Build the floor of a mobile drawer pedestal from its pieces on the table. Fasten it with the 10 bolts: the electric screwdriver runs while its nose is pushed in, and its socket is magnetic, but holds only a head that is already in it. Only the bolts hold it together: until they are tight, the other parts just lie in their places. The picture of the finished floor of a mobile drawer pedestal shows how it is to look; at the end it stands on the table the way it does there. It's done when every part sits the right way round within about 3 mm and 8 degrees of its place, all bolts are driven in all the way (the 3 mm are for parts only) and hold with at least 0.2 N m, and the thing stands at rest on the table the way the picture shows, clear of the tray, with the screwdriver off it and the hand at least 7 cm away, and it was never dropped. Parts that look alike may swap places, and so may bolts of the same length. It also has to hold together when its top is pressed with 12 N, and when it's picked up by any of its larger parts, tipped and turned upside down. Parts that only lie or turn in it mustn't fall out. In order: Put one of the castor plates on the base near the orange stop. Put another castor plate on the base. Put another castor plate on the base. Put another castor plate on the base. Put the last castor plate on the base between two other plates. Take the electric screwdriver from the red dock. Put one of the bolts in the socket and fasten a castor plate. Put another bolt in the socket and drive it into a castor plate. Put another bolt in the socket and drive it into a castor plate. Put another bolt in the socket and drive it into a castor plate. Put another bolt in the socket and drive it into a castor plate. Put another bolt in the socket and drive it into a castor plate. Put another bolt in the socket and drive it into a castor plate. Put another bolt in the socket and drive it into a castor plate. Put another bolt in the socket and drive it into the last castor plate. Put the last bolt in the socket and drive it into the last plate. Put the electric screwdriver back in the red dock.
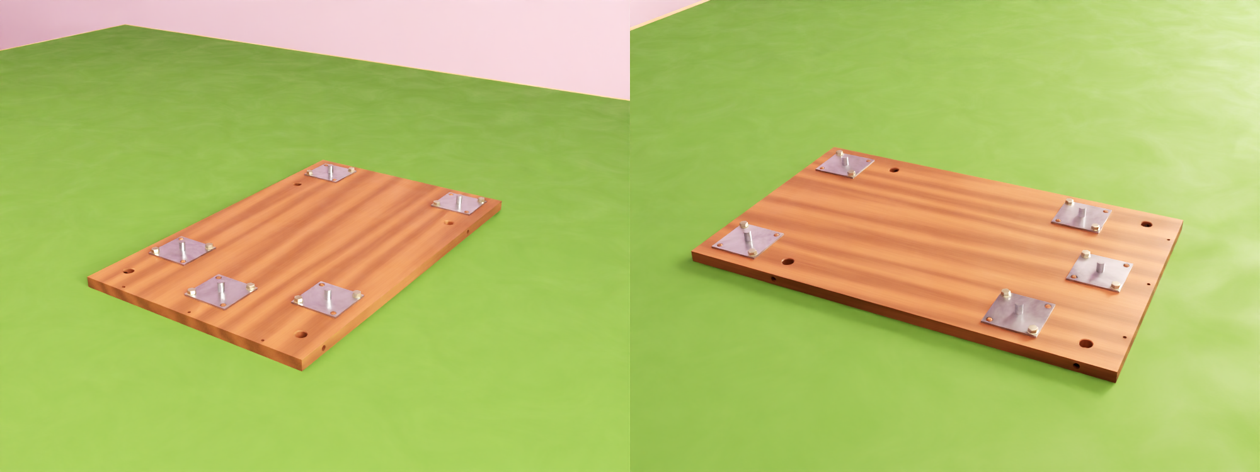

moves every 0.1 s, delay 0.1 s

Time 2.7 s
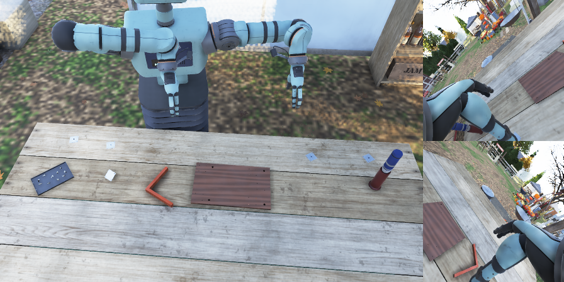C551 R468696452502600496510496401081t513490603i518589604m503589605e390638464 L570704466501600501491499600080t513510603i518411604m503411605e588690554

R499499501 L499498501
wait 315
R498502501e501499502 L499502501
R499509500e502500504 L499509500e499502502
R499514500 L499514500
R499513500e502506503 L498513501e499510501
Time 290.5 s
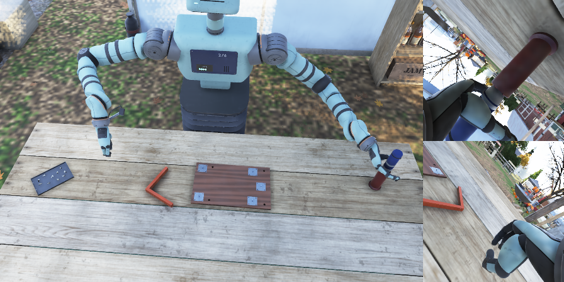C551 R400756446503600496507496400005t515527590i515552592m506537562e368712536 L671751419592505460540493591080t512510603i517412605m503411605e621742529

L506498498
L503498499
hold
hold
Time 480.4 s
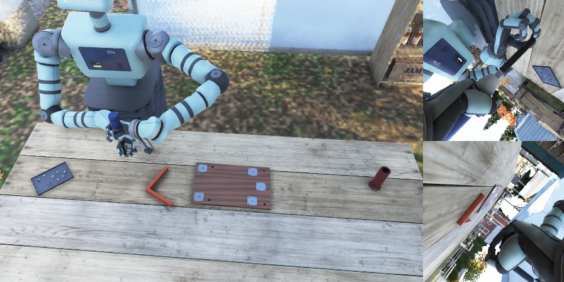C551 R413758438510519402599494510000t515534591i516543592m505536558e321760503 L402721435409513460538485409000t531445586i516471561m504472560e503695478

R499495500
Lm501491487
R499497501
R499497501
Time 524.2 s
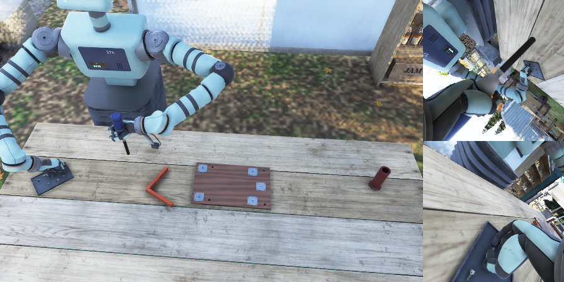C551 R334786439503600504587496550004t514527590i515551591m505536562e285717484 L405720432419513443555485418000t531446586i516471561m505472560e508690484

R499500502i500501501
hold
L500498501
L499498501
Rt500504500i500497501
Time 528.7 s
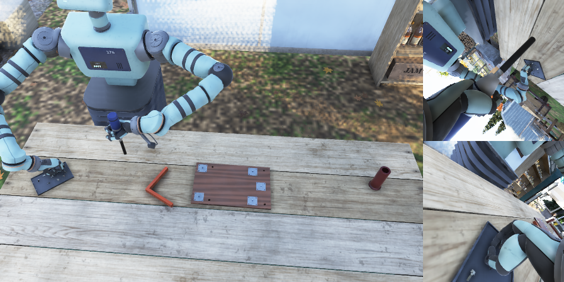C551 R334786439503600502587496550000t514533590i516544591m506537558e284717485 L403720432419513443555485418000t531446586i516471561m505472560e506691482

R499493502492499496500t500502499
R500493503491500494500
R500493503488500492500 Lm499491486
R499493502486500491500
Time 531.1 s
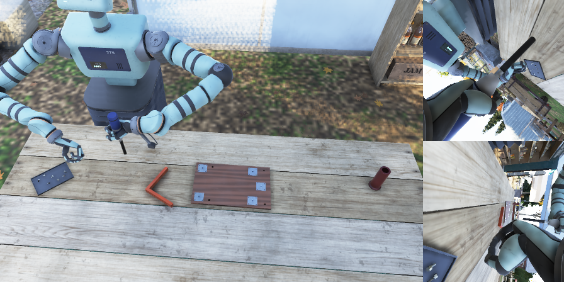C551 R359770440515573433598497519000t515533590i516544591m506537557e273727503 L403720433419513443555485418000t531446586i516471561m505472560e506691482

R523496502492508499500
R525496502491508500500
R527495502489508500500
R529494503488507499500
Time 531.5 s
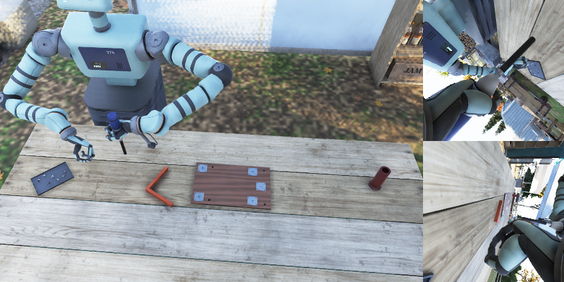C551 R370768440507564424600498507000t515534590i516544591m506537557e283742505 L403720433419513443555485418000t531446586i517471561m505472560e506691482

R531495502487506500500 Lm500491486
R533496501486504500500
R535496502485502500500
R536495503484501501500
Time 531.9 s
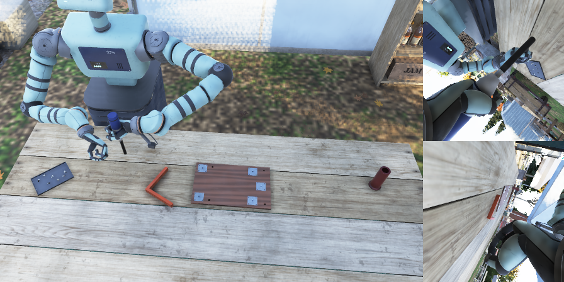C551 R384766439501548412600497499000t515534590i516544591m506537557e299757509 L403720433419513443555485418000t531446586i517471561m505472560e506691482

R536495503485500501500
R536494502487500501500
R533494501489500501500
R529495501491499501500
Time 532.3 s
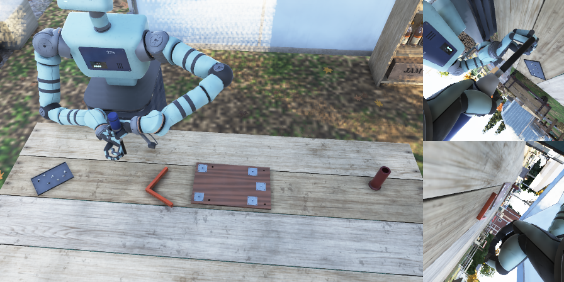C551 R400763438499529404600498498000t515534590i516543591m506537557e316764512 L403720433419513443555485418000t531446586i517471561m505472560e506691482

R524495502493499500500
R519494502495499500500
R513493502
R509493502499500500500
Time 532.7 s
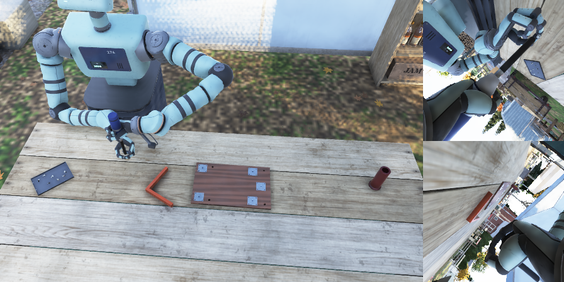C551 R410761438499520402600499499000t515534590i517543591m506537557e327765512 L403720433419513443555485418000t531446586i517471561m505472560e506691482

R505494502
R501495502
Li501492482
R499498501
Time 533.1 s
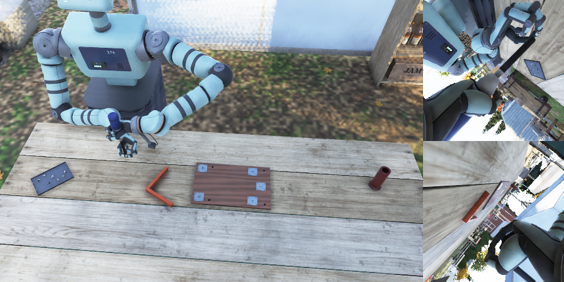C551 R412759438499519402600499499000t515534590i517543591m506537557e329765511 L403720433419513443555485418000t531446586i517471561m505472560e506691482

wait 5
Ri500499499
hold
Rm500500501
hold
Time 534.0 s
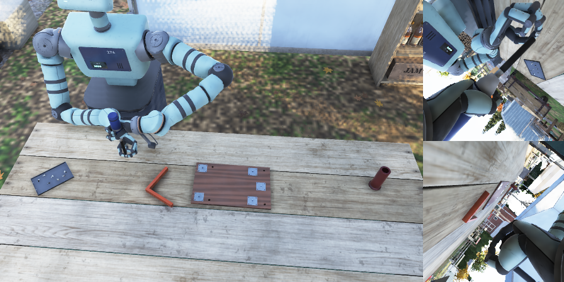C551 R412759438499519402600499499000t515534590i516543591m506537557e329765511 L403720433419513443555485418000t531446586i516471561m505472560e506691482

hold
Rm500500501
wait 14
Li502492482
hold
hold
hold
hold
hold
hold
hold
Lm499491487
hold
hold
hold
Lm500491487
hold
hold
Lm501491487
hold
Li501492482
hold
hold
hold
Lt497491494
hold
hold
hold
hold
hold
hold
R499498501499498499500 L498498503500504499500
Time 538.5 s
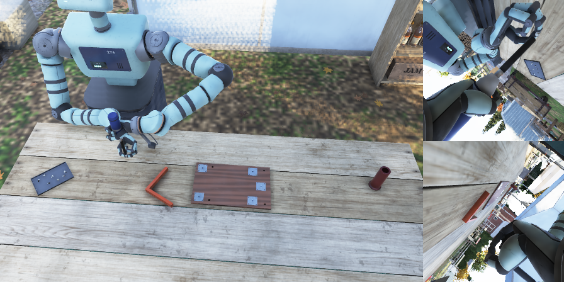C551 R412759438499520402600499499000t515534590i516543591m506536558e329765511 L403720433419513443555485418000t530445586i516471561m505472560e506691482

R499498501499495498500 L497499504500509499500m500491486
R499498501500493498500 L496499505500513499500
R498498500499491497500 L496499506500516500500
R499498500499491497500 L496498507501517500500
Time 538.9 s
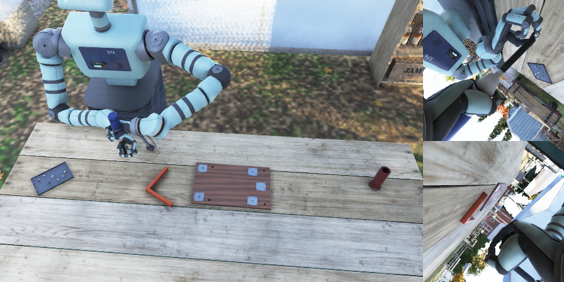C551 R412759438506519402600497505000t515534590i516543591m506536558e325764509 L402721434413514453545484412000t530445586i516471561m505472560e504692479

R499498501499491497500 L496497507501517499500e484500485
R499497501499493498500e487492489 L497497506500513499500
R499497502500496499500i500499500 L497498504500509499500
R499498501500498499500 L498499502i502492482
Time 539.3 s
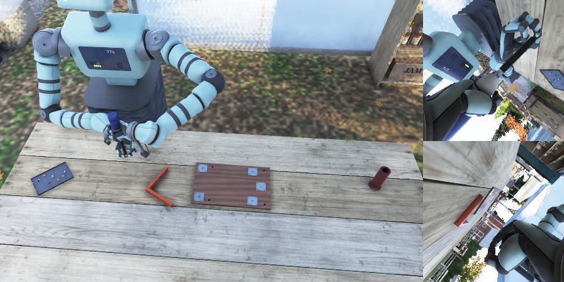C551 R413759438519517403598493518000t515534590i516543591m506536558e319761505 L401720437404514475523485404000t530445586i516471561m505472560e499692474

Lt498491494
hold
hold
hold
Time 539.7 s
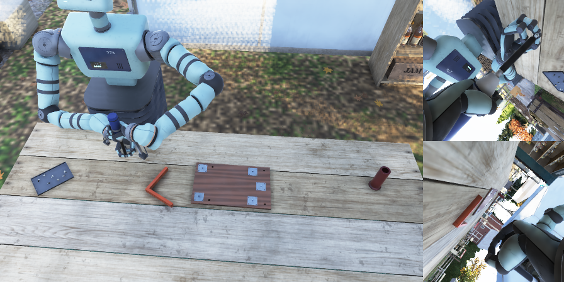C551 R413759437521517404598492520000t515534590i516543591m506536558e318760504 L401721438403514479519485403000t531445586i516471561m505472560e498693473

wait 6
Lm499491486
L499498502
hold
hold
hold
Lm500491487
hold
hold
Lm501491486
hold
hold
hold
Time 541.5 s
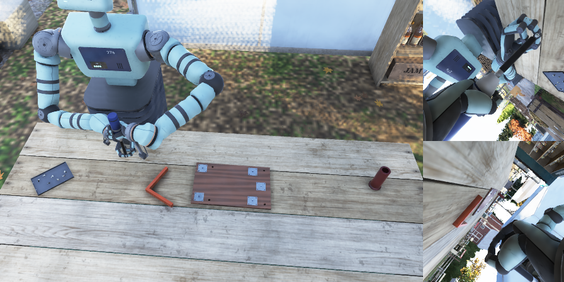C551 R413759437521517404598492520000t515534590i516543591m506536558e318760504 L401721438403514479519485403000t531445586i516471561m505472560e498693473

hold
hold
hold
hold
hold
Li501492482
hold
Lm500491486
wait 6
Rt499501500
Lm499491486
hold
hold
Ri500498499
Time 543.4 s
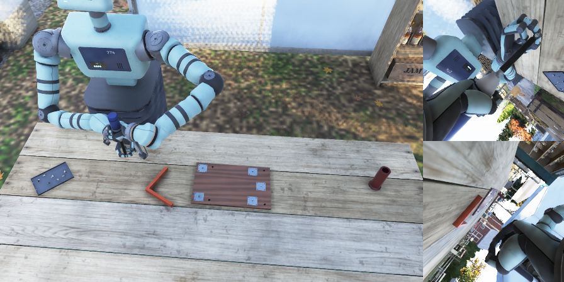C551 R413759437521517404598492520000t514534590i516543591m506536558e318760504 L401721438403514479519485403000t531445586i516471561m504472560e498693473

hold
Lm500491487
hold
Ri500499499 Li502492482
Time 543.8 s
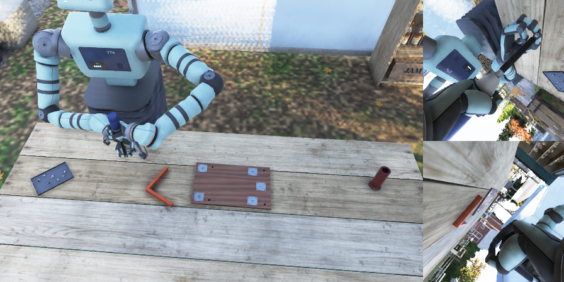C551 R413759437521517404598492520000t514534591i516543591m506536558e318760504 L401721438403514479519485403000t531445586i516471561m504472560e498693473

Rt501501499 Lm501491486
hold
hold
hold
